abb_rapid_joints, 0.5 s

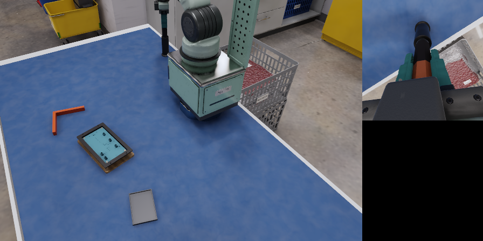R joints 89 37 -14 110 16 35 -88, -76 -480 942, 1 0 -100, -43 -90 0, 27. Camera 575 795 1602, -37 -62 -69, -86 51 0
MoveAbsJ [88.9,36.9,-14.3,109.9,16.2,34.8,-88.1], vmax, fine, tool0;
g_MoveTo 27.3;

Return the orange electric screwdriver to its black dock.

MoveAbsJ [88.9,37.4,-14.3,109.6,16.1,35.2,-88.0], vmax, fine, tool0;
g_MoveTo 52.3;
